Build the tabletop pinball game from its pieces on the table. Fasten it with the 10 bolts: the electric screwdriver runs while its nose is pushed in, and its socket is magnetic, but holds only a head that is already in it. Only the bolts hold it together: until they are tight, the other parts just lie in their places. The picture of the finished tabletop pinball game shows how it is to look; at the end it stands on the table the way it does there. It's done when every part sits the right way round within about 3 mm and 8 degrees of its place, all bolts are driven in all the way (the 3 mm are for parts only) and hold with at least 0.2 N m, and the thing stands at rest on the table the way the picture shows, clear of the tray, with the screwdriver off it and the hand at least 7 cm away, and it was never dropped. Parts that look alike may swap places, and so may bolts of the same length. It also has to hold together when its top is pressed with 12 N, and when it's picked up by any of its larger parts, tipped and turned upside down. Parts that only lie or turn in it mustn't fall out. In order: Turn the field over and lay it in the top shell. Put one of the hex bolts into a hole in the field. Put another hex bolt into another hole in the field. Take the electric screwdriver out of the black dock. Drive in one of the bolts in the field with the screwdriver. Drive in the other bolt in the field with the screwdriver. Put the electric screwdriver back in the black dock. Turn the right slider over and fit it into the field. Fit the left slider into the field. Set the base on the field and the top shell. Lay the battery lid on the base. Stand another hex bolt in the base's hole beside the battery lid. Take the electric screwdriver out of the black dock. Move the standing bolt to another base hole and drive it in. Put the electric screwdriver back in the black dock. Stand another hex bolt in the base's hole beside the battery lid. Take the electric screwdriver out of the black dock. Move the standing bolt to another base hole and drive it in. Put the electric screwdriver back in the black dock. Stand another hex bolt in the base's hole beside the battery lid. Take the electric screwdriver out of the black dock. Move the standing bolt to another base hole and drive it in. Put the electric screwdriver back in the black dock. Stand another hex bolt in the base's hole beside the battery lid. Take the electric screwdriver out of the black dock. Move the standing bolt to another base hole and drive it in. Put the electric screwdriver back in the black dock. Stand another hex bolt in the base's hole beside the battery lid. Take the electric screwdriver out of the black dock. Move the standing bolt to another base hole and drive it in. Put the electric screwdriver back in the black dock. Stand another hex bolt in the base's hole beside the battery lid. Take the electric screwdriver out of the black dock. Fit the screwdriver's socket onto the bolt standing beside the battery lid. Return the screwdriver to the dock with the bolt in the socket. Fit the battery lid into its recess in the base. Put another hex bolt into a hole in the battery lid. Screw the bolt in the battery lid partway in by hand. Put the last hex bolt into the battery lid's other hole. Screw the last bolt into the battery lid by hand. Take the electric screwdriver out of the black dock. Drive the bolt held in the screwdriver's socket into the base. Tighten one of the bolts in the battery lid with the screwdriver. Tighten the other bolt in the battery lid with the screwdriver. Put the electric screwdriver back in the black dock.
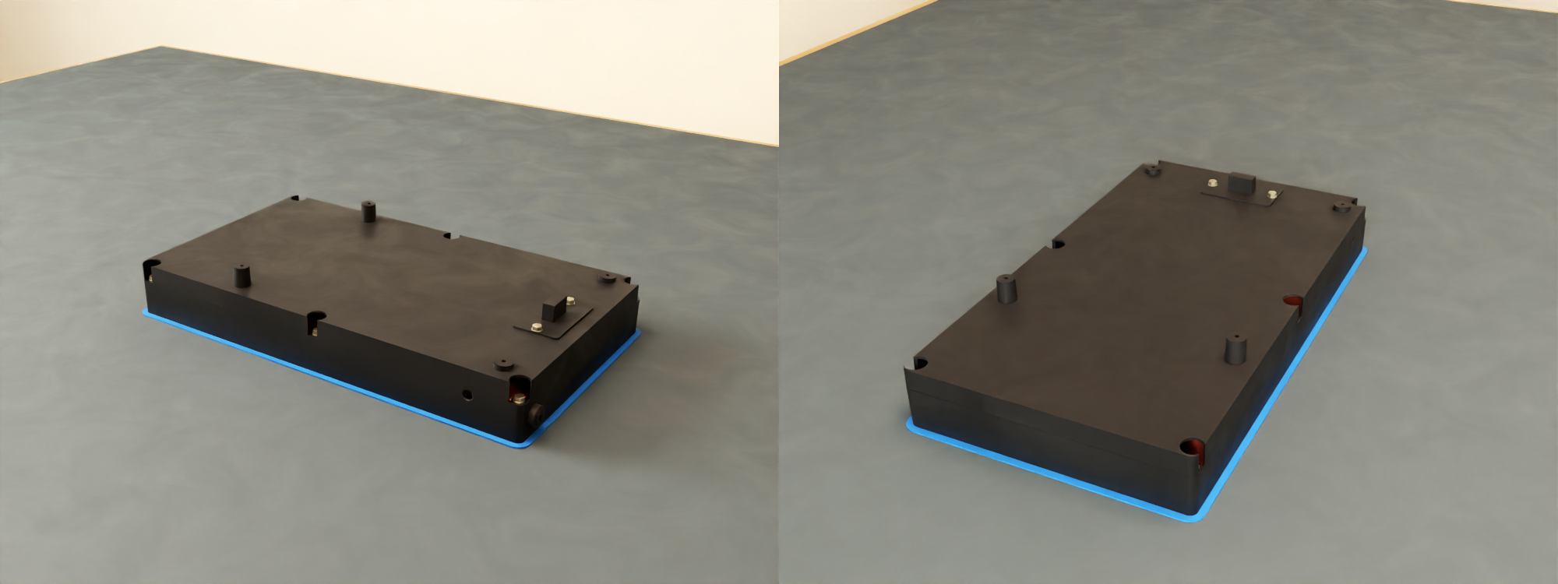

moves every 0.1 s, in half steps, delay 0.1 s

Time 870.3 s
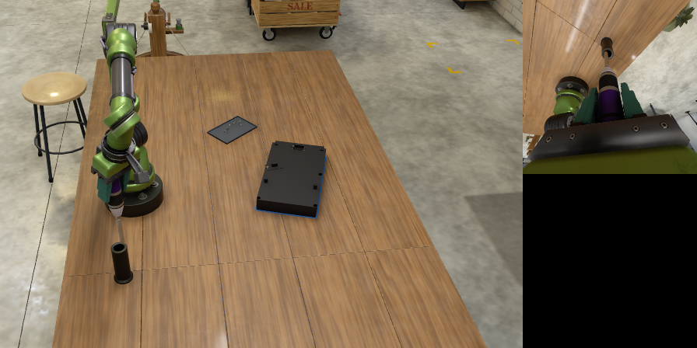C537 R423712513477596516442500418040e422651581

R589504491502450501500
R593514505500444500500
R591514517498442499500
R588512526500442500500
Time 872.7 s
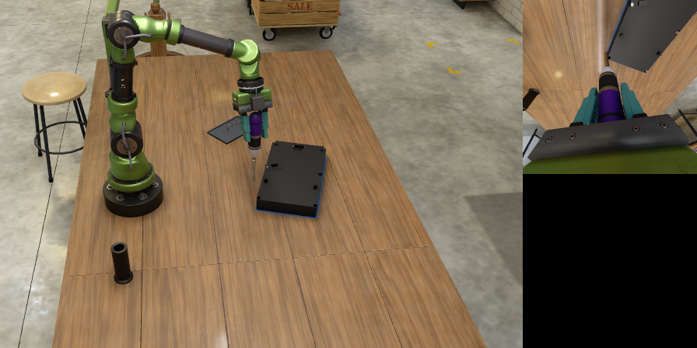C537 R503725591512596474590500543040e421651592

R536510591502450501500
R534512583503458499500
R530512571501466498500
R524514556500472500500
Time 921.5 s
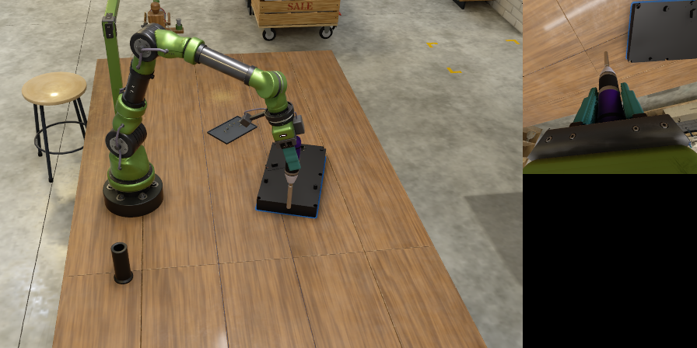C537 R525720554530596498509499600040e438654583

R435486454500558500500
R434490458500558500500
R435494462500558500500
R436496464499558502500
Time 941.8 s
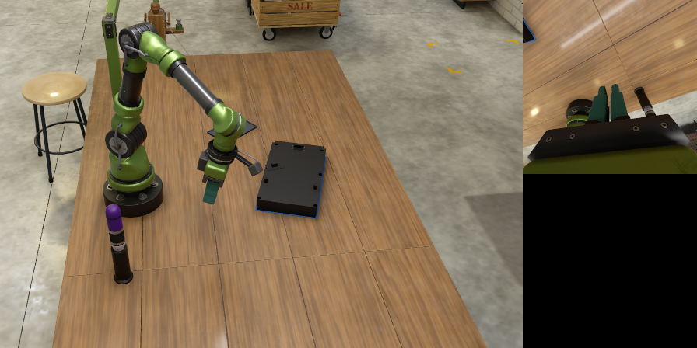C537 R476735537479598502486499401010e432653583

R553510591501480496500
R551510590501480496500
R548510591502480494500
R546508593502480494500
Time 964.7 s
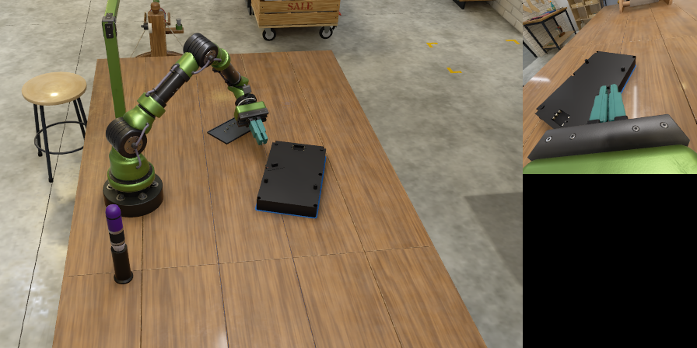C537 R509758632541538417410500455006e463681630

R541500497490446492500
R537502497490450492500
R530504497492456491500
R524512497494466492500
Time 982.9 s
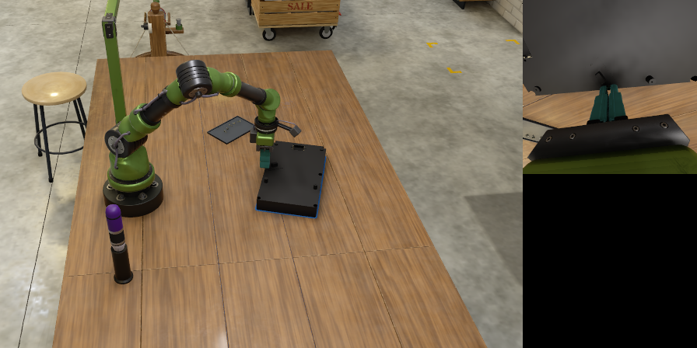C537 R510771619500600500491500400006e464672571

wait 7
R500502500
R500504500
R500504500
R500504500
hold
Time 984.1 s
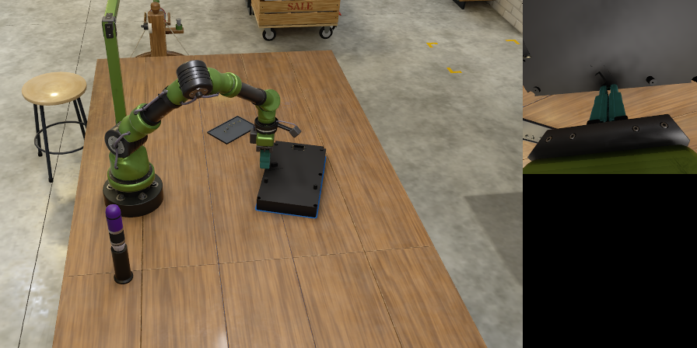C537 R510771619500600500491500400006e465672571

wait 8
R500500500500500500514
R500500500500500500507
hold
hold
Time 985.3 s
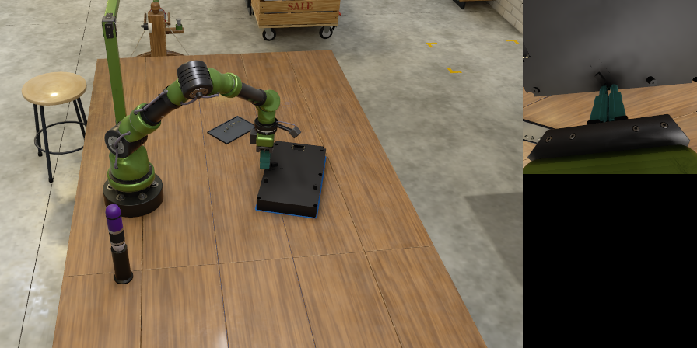C537 R510771619500600500491500400011e465672571

hold
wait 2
R500498500
R500496500
R500492500e498502493
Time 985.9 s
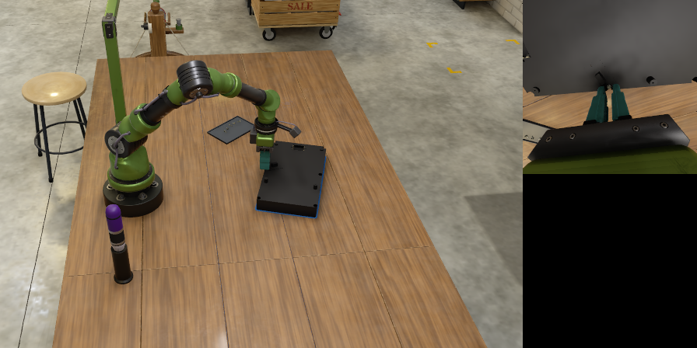C537 R510771619500600500491500400013e465672571

R500488500500500500505
R500484500
R498480499
R500480500
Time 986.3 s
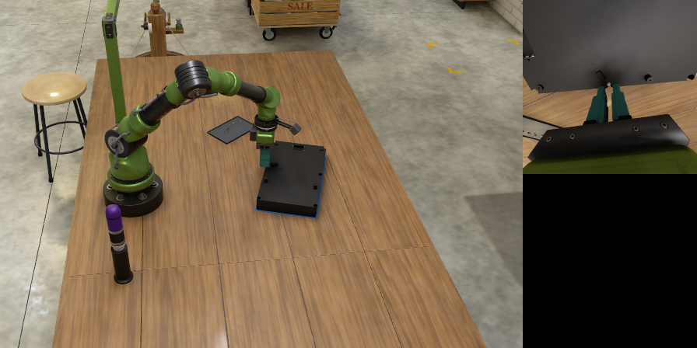C537 R509768619500600500491500400018e464671570

R500486500
R500494500
hold
hold
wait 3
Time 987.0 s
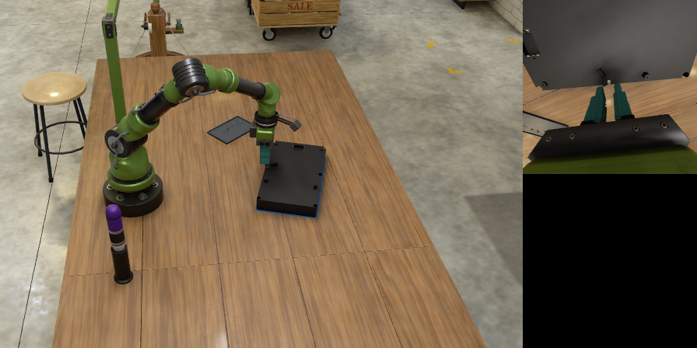C537 R509766619500600500491500400018e462670570

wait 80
R500498500500500500540
R499490496500504500540
R497478489500512500540
R490466478499524502540
R485460468501534503540
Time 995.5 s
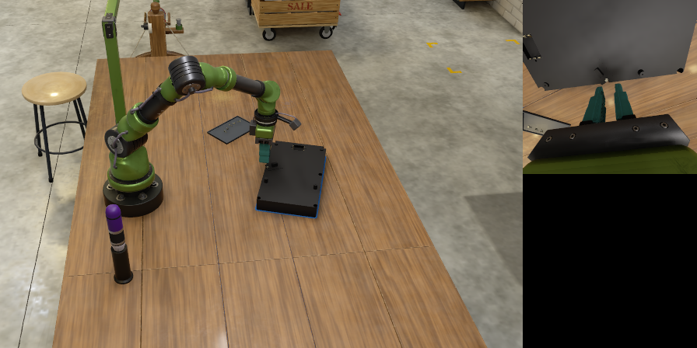C537 R509762617500600500485500401028e460669570

R480452458501544503537
R478444451501554503500
R479440447501558503500
R481442448501558504500e427460537
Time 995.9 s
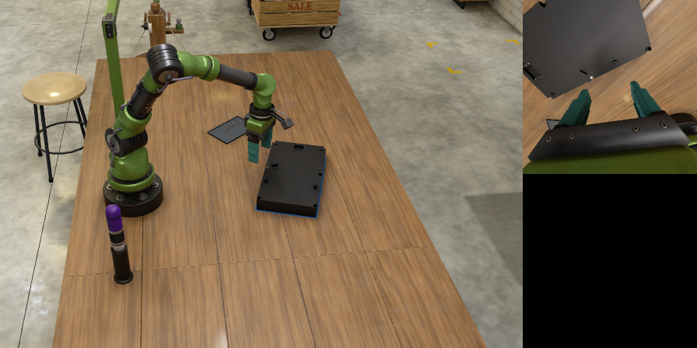C537 R505751608499600502451501413072e448661569

R483448450501558504500e435462559
R486454451501558503500e445472560
R488464452501558503500e459482550
R490470455502556501500
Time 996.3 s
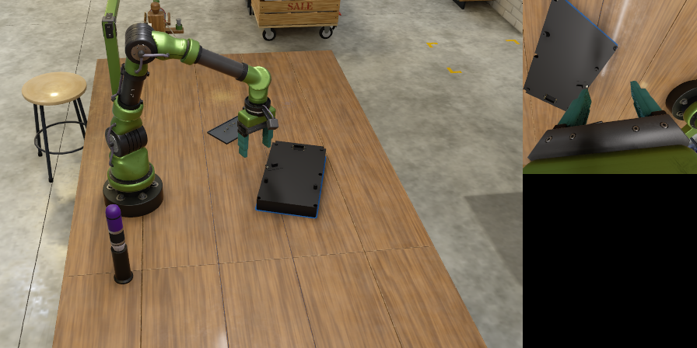C537 R501740597498600504418500443072e433653580

R491474455502556501500
R491478455502558501500
R491482457504558501500
R491486457504558501500
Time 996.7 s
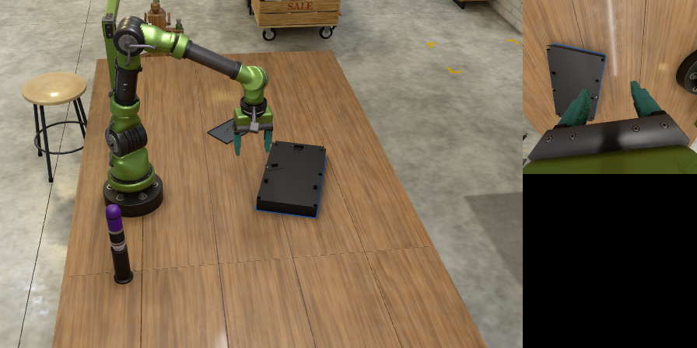C537 R500734587500600506401501484072e427651585

R490490459502558501500
R488494458502558501500
R488496458502556501500
R489498456502556501500
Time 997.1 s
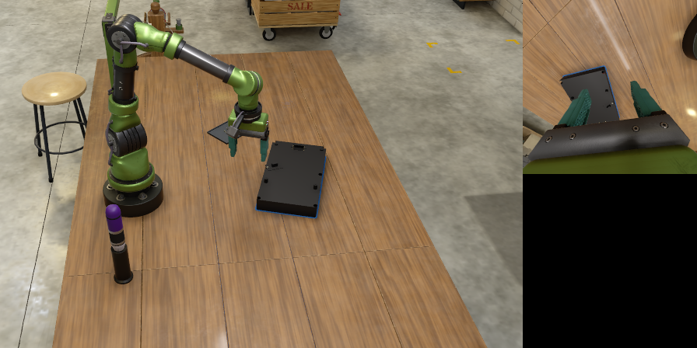C537 R497732578503600508404501528072e424651587

R489500456503558499500
R487500456503558499500
R486498458503558499500
R488498458501558498500
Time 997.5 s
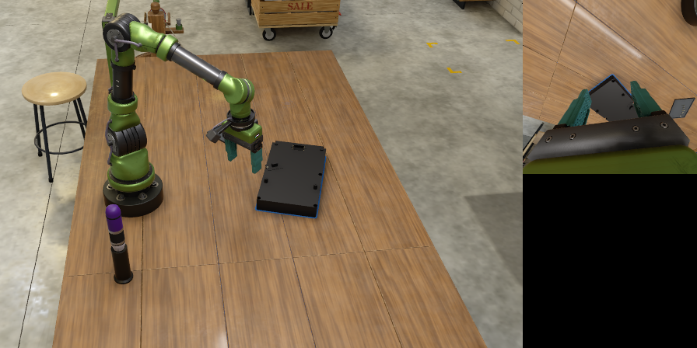C537 R495732568507599508426500567072e421651588

R489500456501558498500
R489500456501556498500
R487500456501556498500
R487502456501558496500
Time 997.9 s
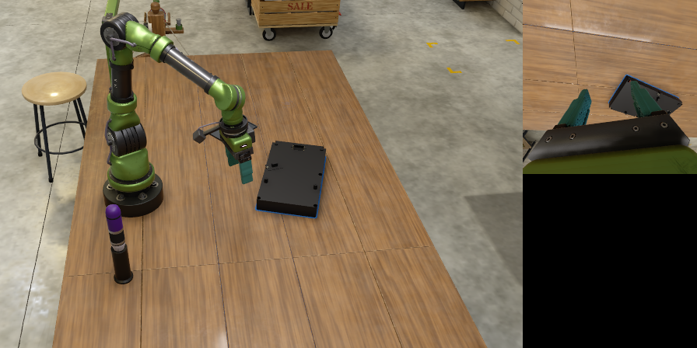C537 R492732558512599505461500592072e420650589

R486500458501558496500
R481498460501558498500
R479500462499558497500
R474500462499558497500e487500502
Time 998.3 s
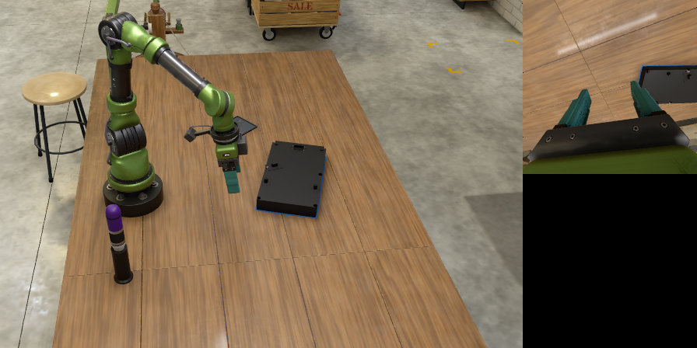C537 R489732549515599499505500600072e419650590

R472498462499558497500
R472498464499560497500
R471500461499560497500
R470502463499558497500
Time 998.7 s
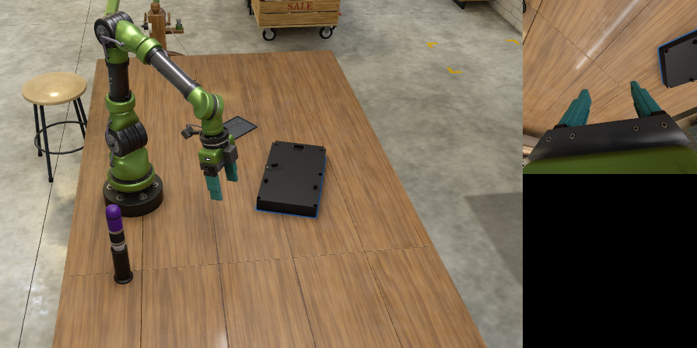C537 R483732541516598492548500588072e416650591

R470500463498558499500
R470500463498558499500
R467500464496558499500
R467500466496558499500
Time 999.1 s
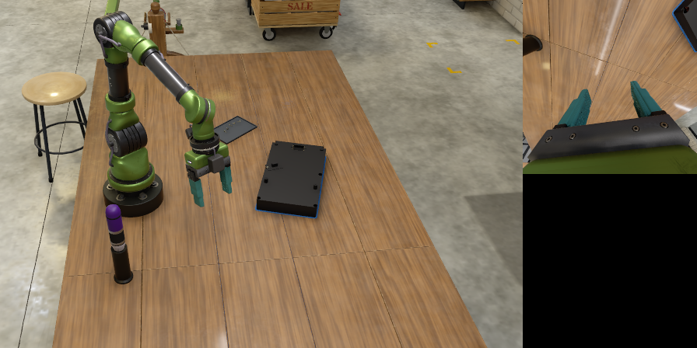C537 R476732532511598484581500559072e415650591

R467500466498558499500
R467500464498558499500
R467498466496558499500
R466496470496558499500
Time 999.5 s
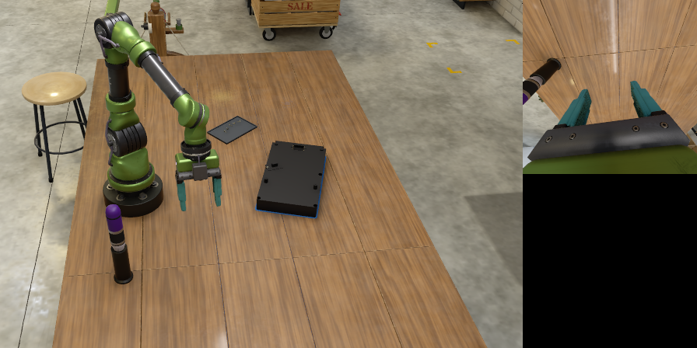C537 R469732525504598479598500518072e416650590

R462494473497558501500
R460494474497558501500
R459494476496558501500
R459494478497558501500
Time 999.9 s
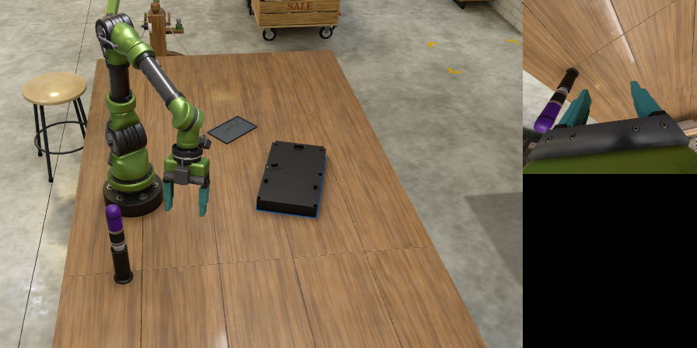C537 R460731519494597477597500474072e417650589

R460492481497558501500
R459492485497558501500
R455492490497558501500
R453490495499558504500
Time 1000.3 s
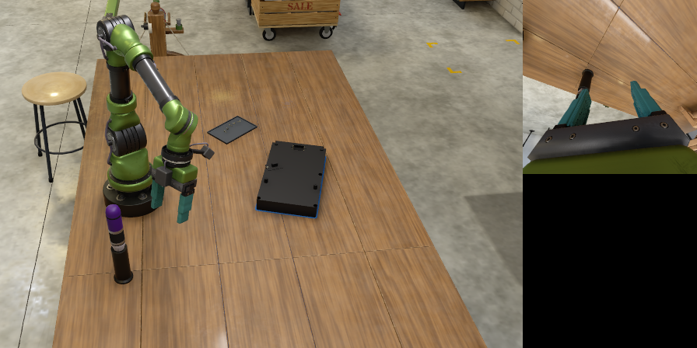C537 R451729515484597481576500435072e418650587

R453488502499558504500
R453486504497556503500
R457488503499550502500
R461490504499546502500
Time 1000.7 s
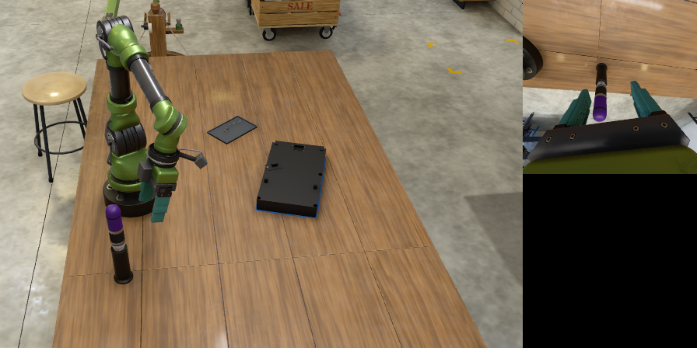C537 R441726515475596488541500409072e417650586

R467492504499538502500
R472496503499530502500
R477506501499518502500
R484514499
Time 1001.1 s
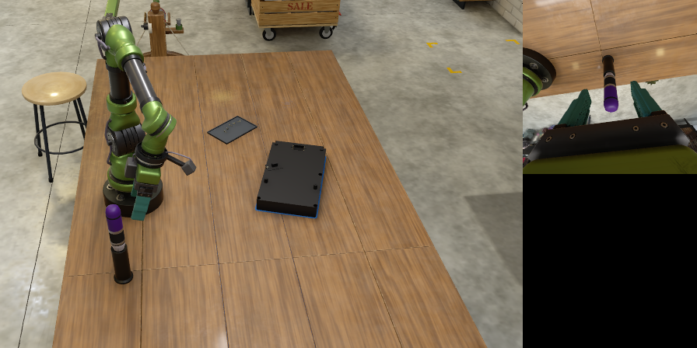C537 R434725515472596495515500401072e417650586

R490512499502502501500
hold
hold
hold
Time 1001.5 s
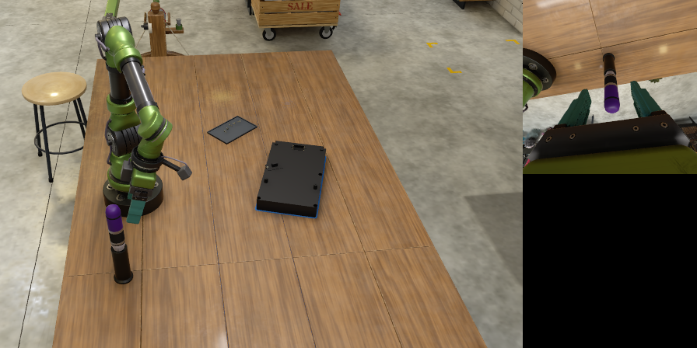C537 R432727515471596496514500401072e417650585

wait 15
R500500500500500500484
R487514500
R471538499
R459554497
R454558498
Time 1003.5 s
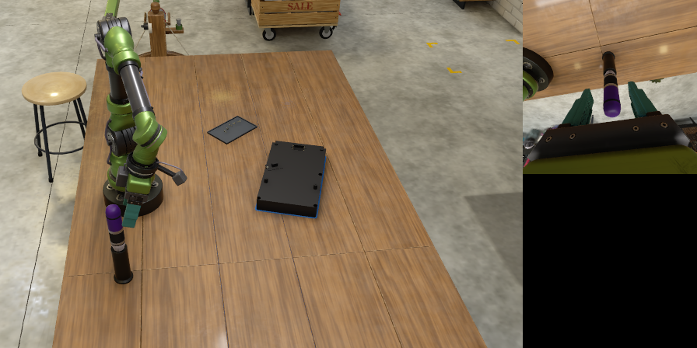C537 R428733515471596496514501401057e417651585

R459550497
R470538496
R480526498
R486516498
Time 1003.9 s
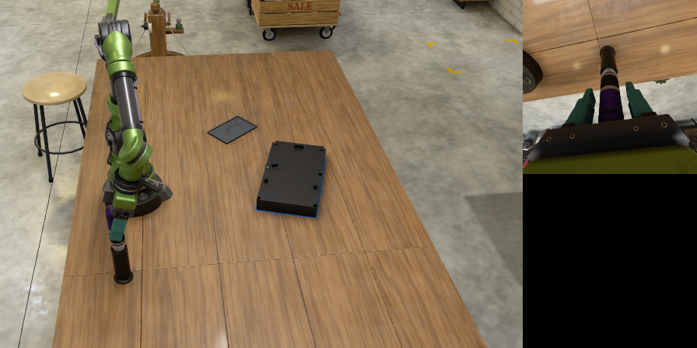C537 R420743514471596497514501401056e418651583

R492508498
hold
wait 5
R500500500500500500460
R500500500500500500460
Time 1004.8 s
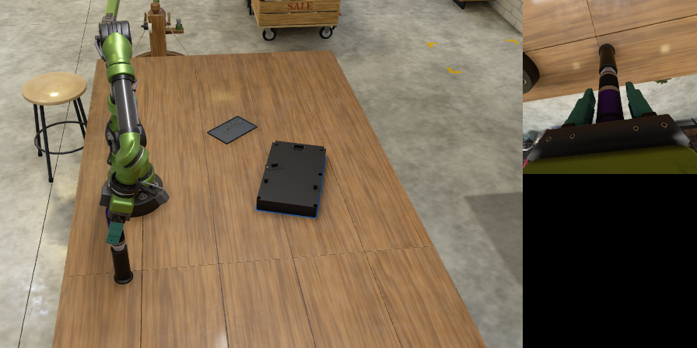C537 R418744514471596496514500401056e418651582

R500500500500500500460
R500500500500500500460
R500500500500500500490
R500500500500500500490
R500500500500500500490
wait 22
R505492497
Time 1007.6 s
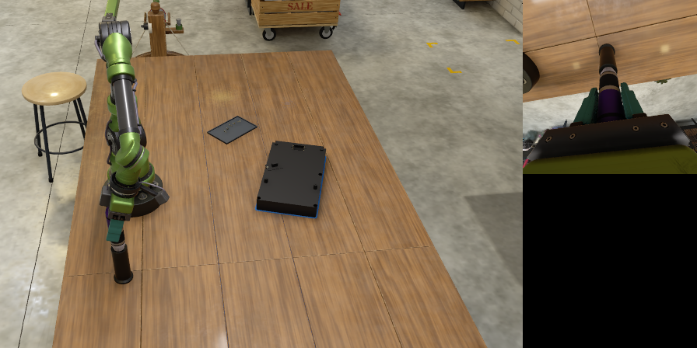C537 R418744514471596496514500401039e418651582

R513480494
R525462487
R538446479
R548432474497498497500
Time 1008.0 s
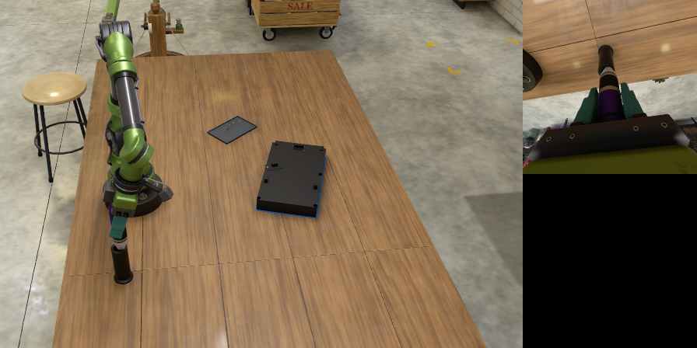C537 R421739512470595497513501401039e418651582

R562422472497494497500
R578434481495482496500
R594458503494466494500
R602480523492454491500
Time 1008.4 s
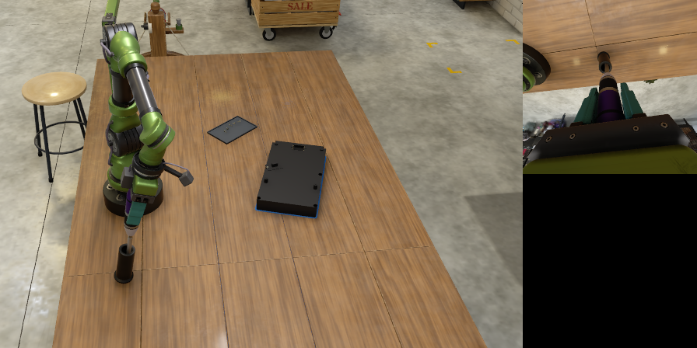C537 R435725509469595497522504402039e421651580

R605494538496448494500
R600498547499448497500
R590502559506450502500
R586500559502446501500
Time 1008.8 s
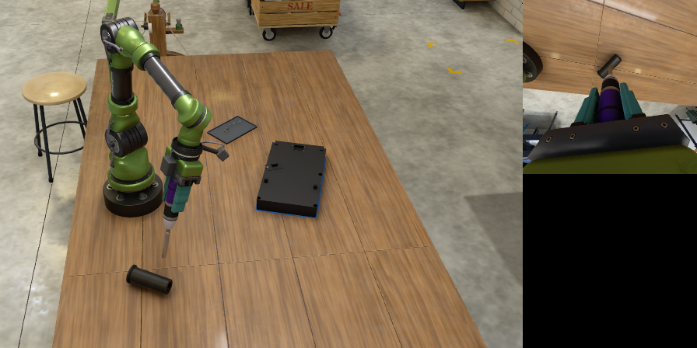C537 R457724518476596483557499418038e420651584

R583498567500446500500
R580496572500446500500
R576496577500446500500
R573496580500448500500
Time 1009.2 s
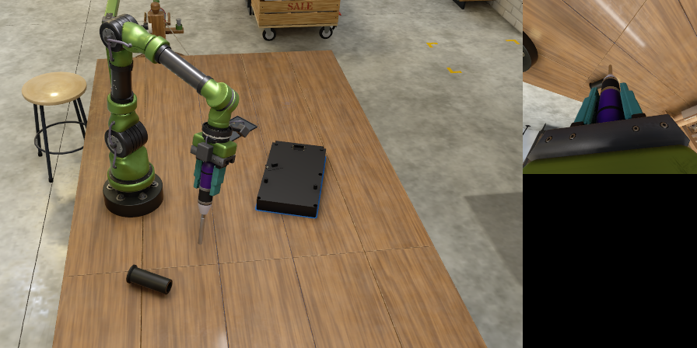C537 R475724533484596475585500448038e420651588

R572498582500448500500
R564500588502446501500
R553502595502446501500
R544500598501446498500
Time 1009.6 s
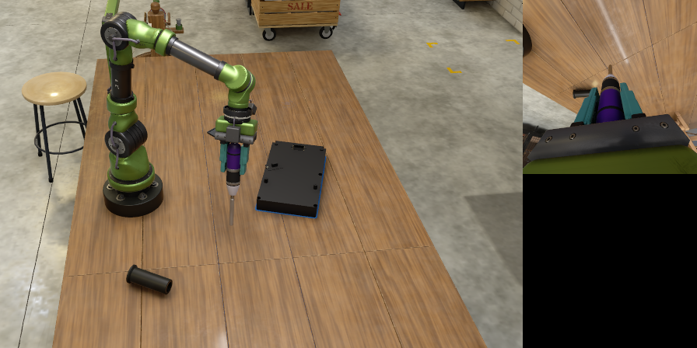C537 R490724552495596471599501486038e420650590

R541498602501448498500
R541498602500448500500
R538500603500448500500
R536502604500448500500
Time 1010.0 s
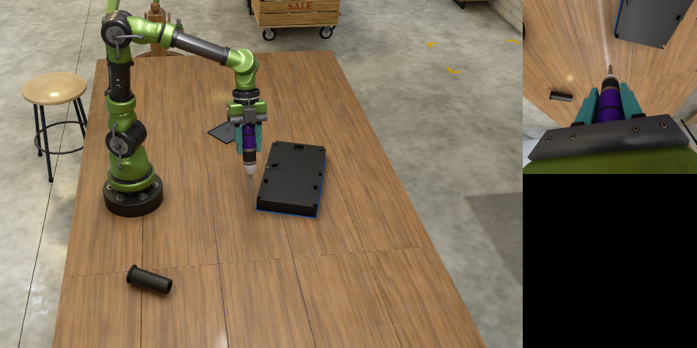C537 R498725575508596471596500527038e419650592

R534504603500450500500
R535508600500454500500
R536510598502456501500
R534512589503460499500
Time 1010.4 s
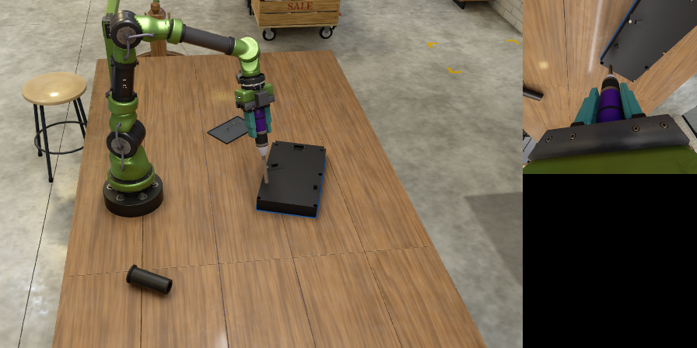C537 R506726597517596476580501560038e422651593

R532512578501468498500e534506513
R527510566500474500500
R523510554500478500500
R515514532501486498500
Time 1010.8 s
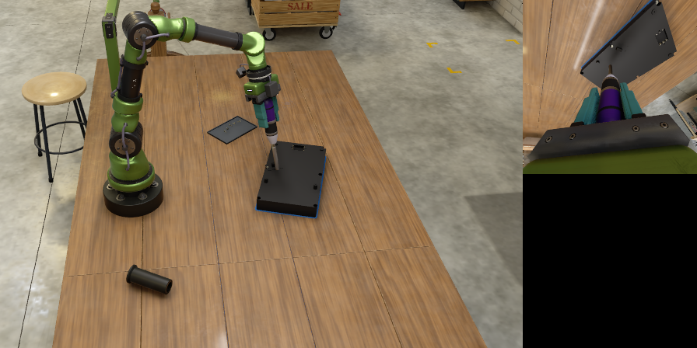C537 R512729614522596481564500577038e430652595

R508518515
R503514503
R500506500500500500500
hold
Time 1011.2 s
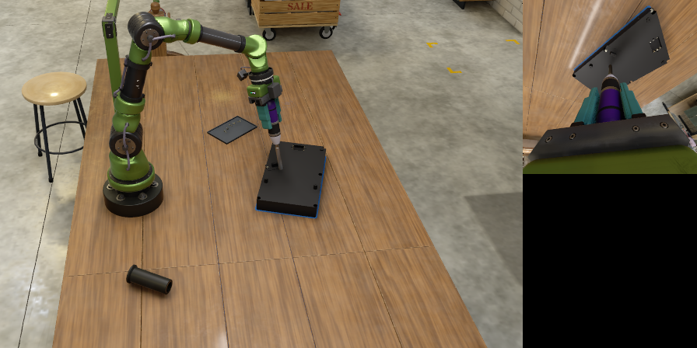C537 R514733617524596483560500580038e434653596

hold
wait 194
R500492500500498500500
R499486502501496503500
R497488503503494505500
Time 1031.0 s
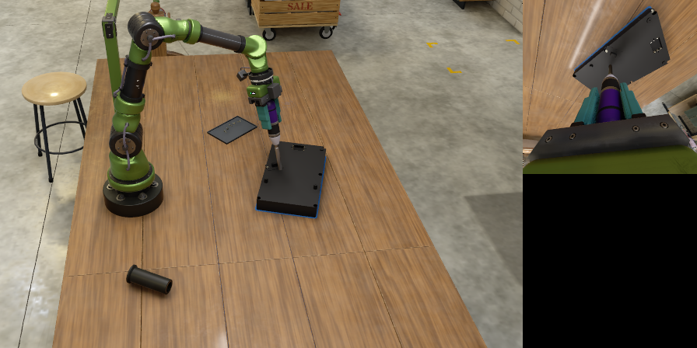C537 R514732617523596483560500580038e433653596

R497494503506490508500
R497500503506484513500
R495502503508480515500
R495502503508482515500
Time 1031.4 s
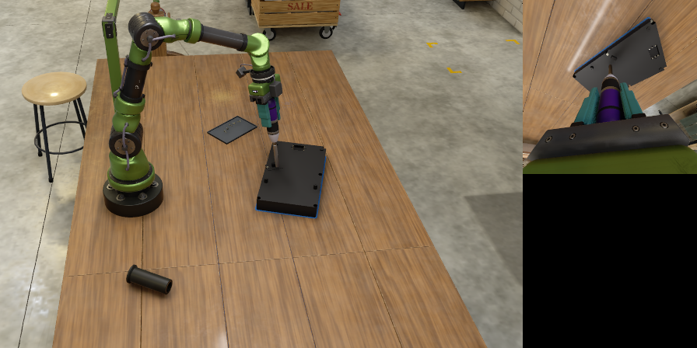C537 R513731618518598488553501585038e434653595

R495502503506484513500
R495502503505486510500
R497500503503488509500
R497500501502492507500
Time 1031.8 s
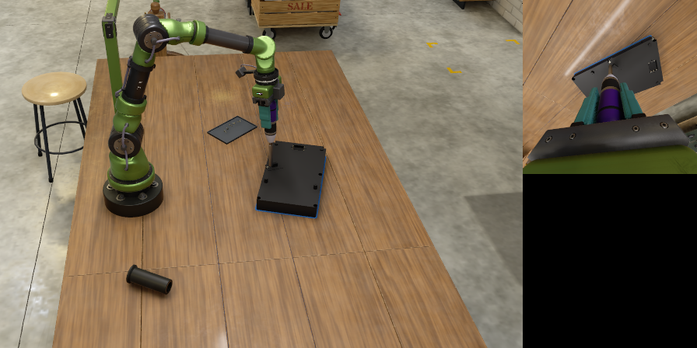C537 R512732618509599495542501591038e437654594

R497500501503496505500
R497498501501498503500
R500498500
hold
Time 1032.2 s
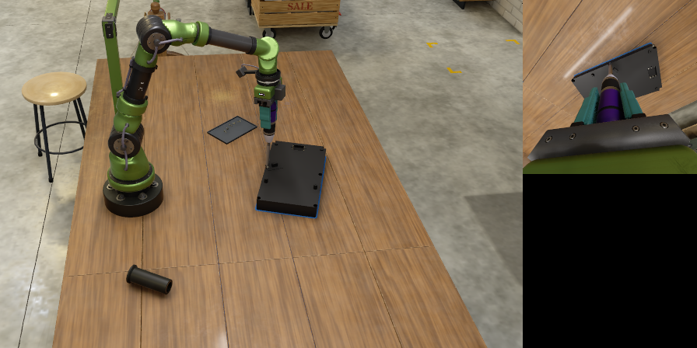C537 R511732619505600496538501593038e438654594

hold
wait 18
R500502500
R500506500
R500506500
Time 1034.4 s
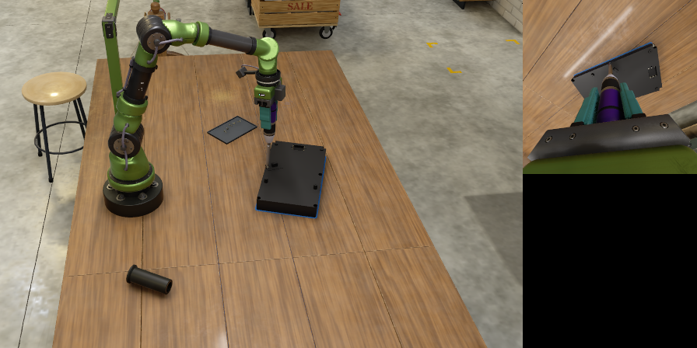C537 R512733619505600496538501593038e438654594

hold
R500500500
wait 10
R500500500
R500504500
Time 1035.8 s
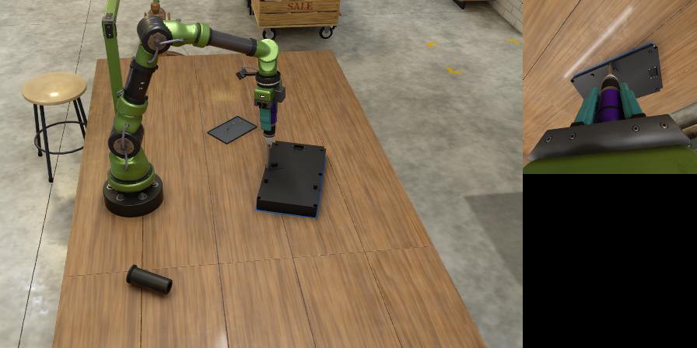C537 R512734619505600496538502593038e439654594

R500504500
hold
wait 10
R502502501
R499502502
